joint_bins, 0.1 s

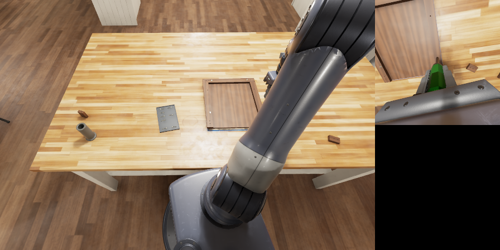R joints 42 38 83 0 59 -39, 411 -319 906, 0 0 -100, -6 -100 0, 30. Torso joints 471. Base. Camera 6 138 1481, 50 -11 -86, -22 -98 0

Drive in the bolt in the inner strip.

128 128 128 128 128 128 0 128 128 128 128
